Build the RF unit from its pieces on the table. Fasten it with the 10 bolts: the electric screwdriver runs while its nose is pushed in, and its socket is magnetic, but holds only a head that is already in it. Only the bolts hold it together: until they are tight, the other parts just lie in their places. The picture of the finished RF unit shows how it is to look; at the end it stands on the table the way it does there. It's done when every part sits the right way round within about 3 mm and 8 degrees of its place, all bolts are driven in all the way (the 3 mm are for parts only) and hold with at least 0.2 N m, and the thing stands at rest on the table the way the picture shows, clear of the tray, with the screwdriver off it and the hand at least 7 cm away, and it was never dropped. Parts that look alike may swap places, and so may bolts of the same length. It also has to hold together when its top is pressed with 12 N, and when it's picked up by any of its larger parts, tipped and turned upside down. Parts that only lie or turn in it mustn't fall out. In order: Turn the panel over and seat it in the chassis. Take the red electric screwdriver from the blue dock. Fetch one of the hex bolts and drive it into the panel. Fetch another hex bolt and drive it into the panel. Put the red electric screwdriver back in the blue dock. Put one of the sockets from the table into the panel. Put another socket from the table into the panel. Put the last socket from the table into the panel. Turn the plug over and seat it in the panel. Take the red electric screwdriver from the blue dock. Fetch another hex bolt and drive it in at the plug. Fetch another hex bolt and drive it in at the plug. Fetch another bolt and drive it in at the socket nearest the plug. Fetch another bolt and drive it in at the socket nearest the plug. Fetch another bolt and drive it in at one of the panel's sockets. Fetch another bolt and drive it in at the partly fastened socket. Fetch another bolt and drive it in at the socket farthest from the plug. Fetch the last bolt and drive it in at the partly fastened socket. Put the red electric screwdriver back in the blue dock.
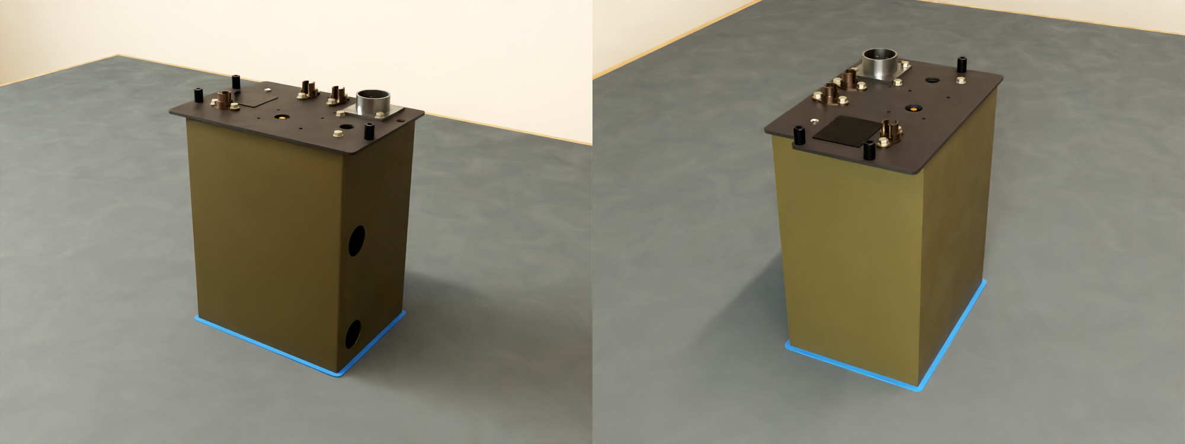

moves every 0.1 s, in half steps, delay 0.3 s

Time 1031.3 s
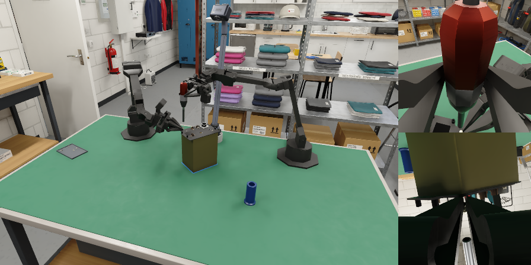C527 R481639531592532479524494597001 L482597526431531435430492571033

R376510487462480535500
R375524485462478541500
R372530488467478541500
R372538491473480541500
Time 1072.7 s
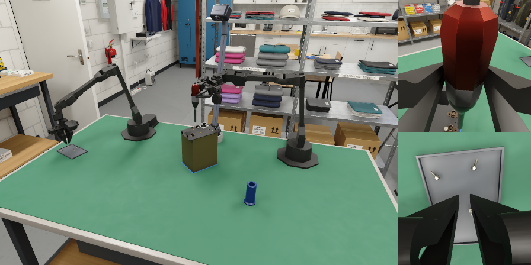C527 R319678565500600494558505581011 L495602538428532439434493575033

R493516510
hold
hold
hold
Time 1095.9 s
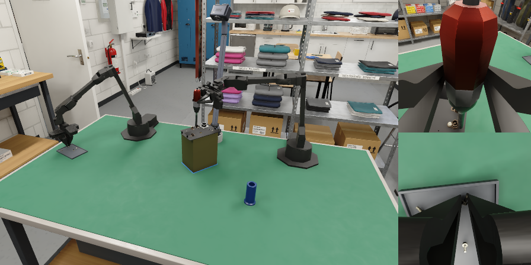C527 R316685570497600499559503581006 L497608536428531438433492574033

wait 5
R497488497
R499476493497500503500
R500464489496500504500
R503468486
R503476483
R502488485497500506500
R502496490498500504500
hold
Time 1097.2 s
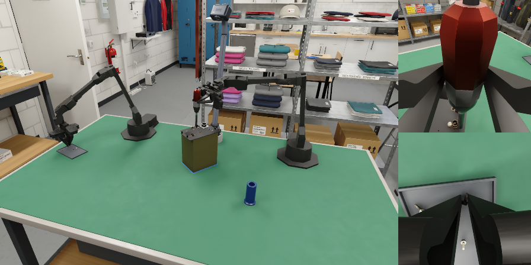C527 R317685570498600499559502581006 L497608536428531438433492574033

hold
R496492496
hold
hold
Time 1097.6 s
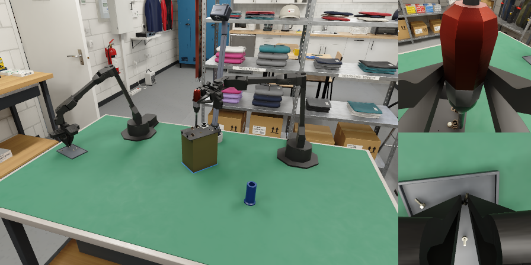C527 R318685568498600498559503581006 L497608536428531438433492574033

hold
hold
R496492496500500503506
hold
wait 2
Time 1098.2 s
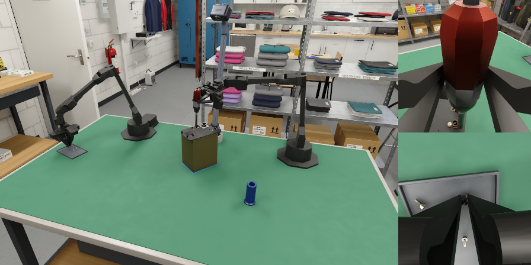C527 R318685568497600498559503581006 L497608536428531438433492574033

R497492494
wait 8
R493480495497502503500
R487458495495508507500
R480442496494520508500
R476436498493538510500
R474438502493550510503
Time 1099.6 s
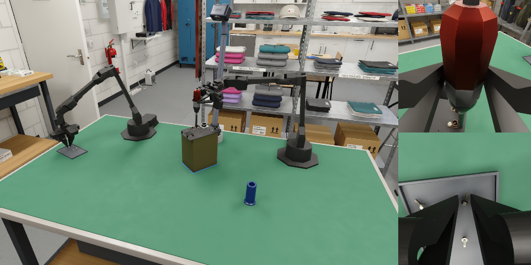C527 R318685569497600499559502581012 L497608536428531438433492574033

R479448506494556508500
R483464508494554505500
R490484510497546503496
R493502510499536501500
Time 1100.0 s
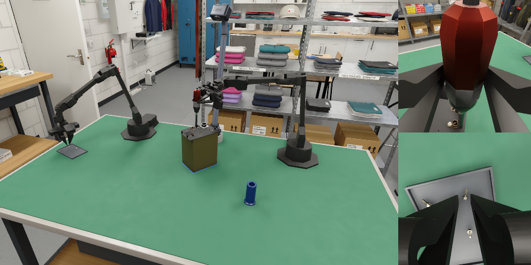C527 R317681569497600498571503570012 L497608536428531438433492574033

R494512505
R497518503
R499514501
hold
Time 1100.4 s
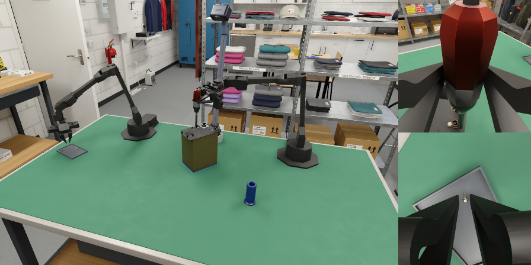C527 R317680570497600498587503549011 L497608536428531438433492574033

hold
hold
hold
hold
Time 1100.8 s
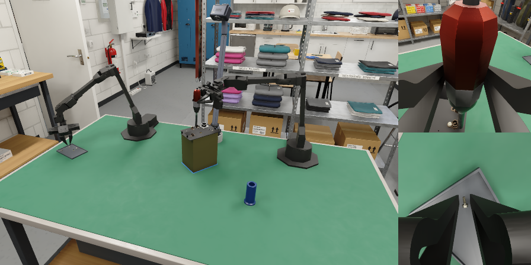C527 R317683570497600499589503545011 L497608536428531438433492574033

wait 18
R494500500499500501500
R494508500500496503500
R496514501
R496514501
R497510500
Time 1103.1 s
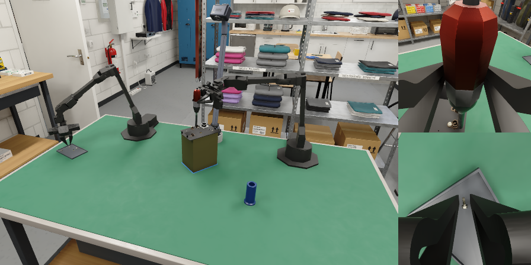C527 R317684570497600499589503545011 L497608536428531438433492574033

hold
R497500500499498501500
hold
hold
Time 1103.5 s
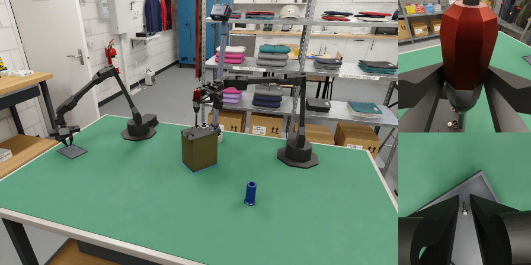C527 R317686571497600499589503546011 L497608536428531438433492574033

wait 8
R497498500
R496494498
R492490497499500501489
R492488497
hold
hold
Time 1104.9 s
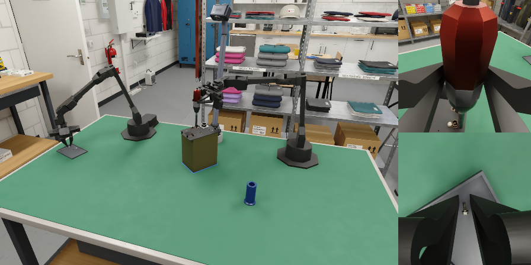C527 R317686571497600499588503547010 L497608536428531438433492574033

hold
hold
hold
hold
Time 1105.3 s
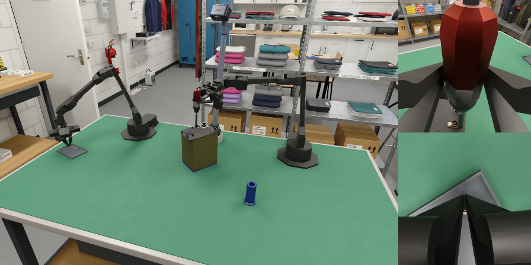C527 R317686571498600499588503547001 L497608536428531438433492574033

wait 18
R489484497
R487460495497498506500
R490436490
R516424477496492501500
R550420459493486495500
R584432441491480487500
R607444430489476483500
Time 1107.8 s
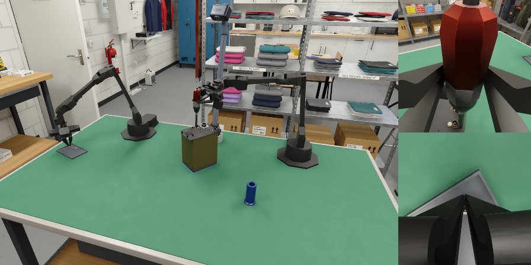C527 R317685571499600499588501547001 L497608536428531438433492574033

R619456431491476478500
R623462435491476478500
R627464440490474477500
R631462444490474477500
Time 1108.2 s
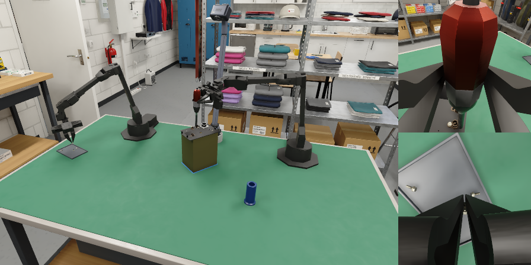C527 R328677564507600497584496554001 L497608536428531438433492574033

R632460445488474476500
R633460450487474477500
R632460451485474475500
R633460453484474477500
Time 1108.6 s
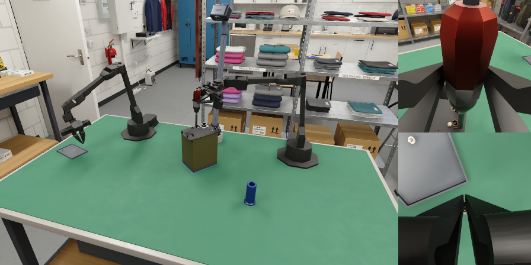C527 R347673555521598495575487565001 L497608536428531438433492574033

R633458455484474477500
R635456457482474478500
R635454460481474477500
R636454461480474475500
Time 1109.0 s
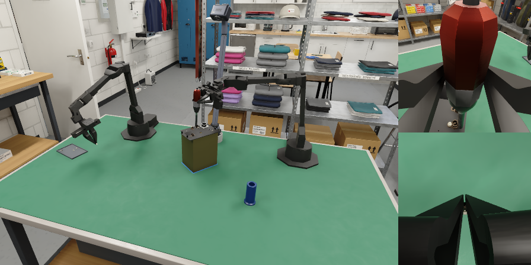C527 R368669548536593494563480575001 L497608536428531438433492574033

R636452464478476477500
R636452464477476475500
R636450467475478476500
R636450467477478475500
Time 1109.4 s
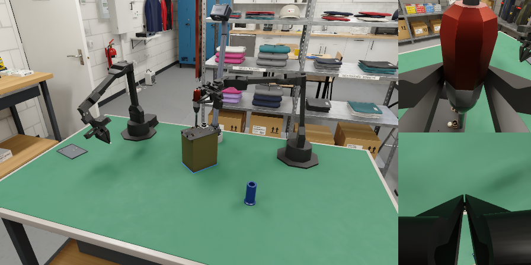C527 R389665542549587493550479584001 L497608536428531438433492574033

R634448471476480474500
R635446475476482474500
R635442478474484472500
R637440482474486472500
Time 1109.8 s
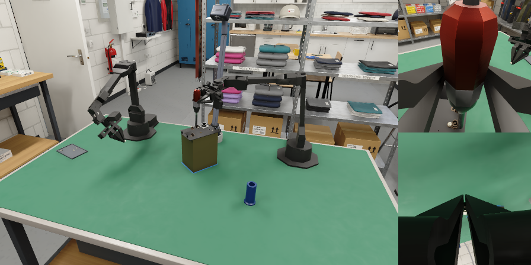C527 R410659537561579492536482591001 L497608536428531438433492574033

R637438482474488472500
R636436485476490471500
R635434489477492469500
R635434492479494468500 L500464503
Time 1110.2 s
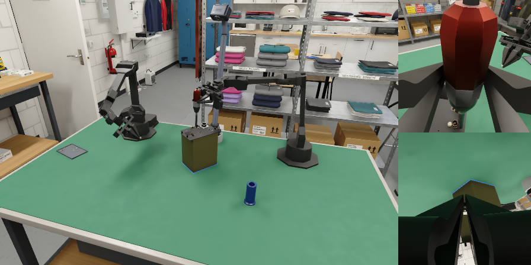C527 R431653533573568490525487596001 L497608536428531438433492574033

R632434495479498468500 L497450500498502504500
R630436496481502468500 L492430497500500503500
R622442496486506470500 L473408492510498507500
R615450497490508471500 L457392483518496516500
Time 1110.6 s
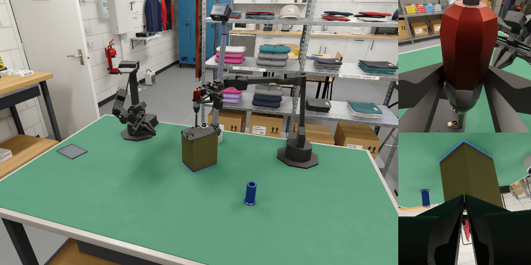C527 R452646531583555488519494598001 L497608536428531438433492574033

R599460498492508474500 L443402468516492515500
R584474499495510477500 L438414454504490510500
R558494501 L440428450491492505500
R537510501 L448440456486496505500
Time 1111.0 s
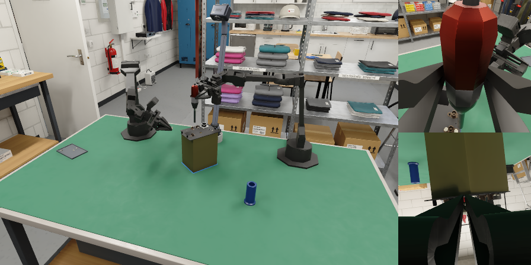C527 R471639530590541483519498598001 L493602537428534440433491574033

R517518501 L470450465487498509500
R508518500 L491456473492498512500
L505462479
L509470483498498513500
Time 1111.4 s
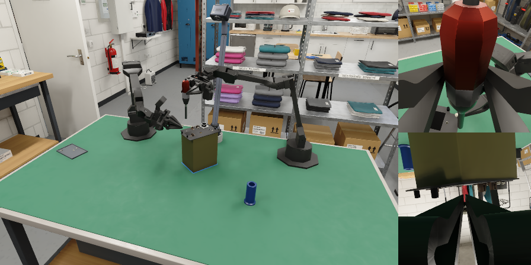C527 R482637531592532479523497597001 L483596531430534437431492572033

R503500500 L513478485
L515476484
L516466485
L516456485498498510500
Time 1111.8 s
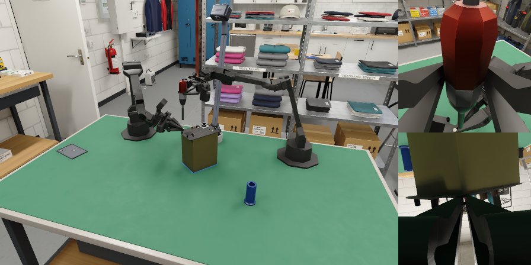C527 R482640530592532478524497597001 L481596529430531436431492572033

hold
hold
hold
hold
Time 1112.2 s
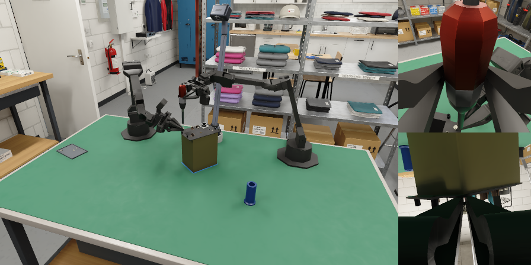C527 R482640530592531478524497597001 L481601528431532435430493571033

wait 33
L516446488
L517448486
L519452485
L519454482
L521454481
L522450482
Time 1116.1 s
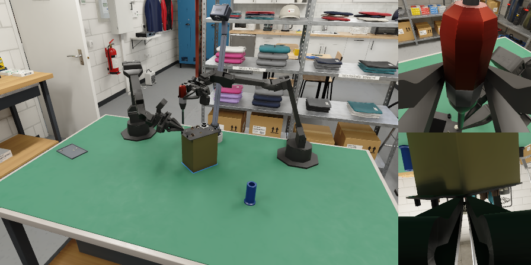C527 R482640530592531478524497597001 L481601528431533435430493571033

L520448487
L519446491
L517446492
L517448492
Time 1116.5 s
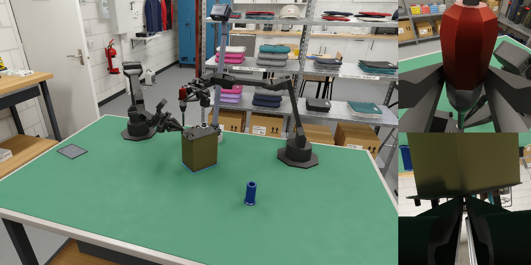C527 R482640530592531478524497597001 L481604527431533435430493571033

L517452492
L517456489
L513454488
L510452485
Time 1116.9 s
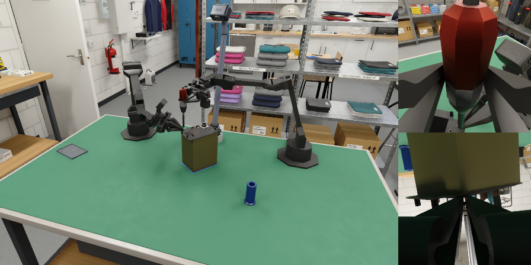C527 R482640530592531478524497597001 L481604527431532435430493571033

L511452482
hold
L512454492
L513456499
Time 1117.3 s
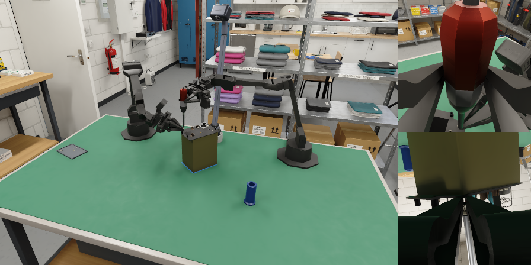C527 R482640530592531478524497597001 L482604526431532435430492571033

L514456501
hold
hold
hold
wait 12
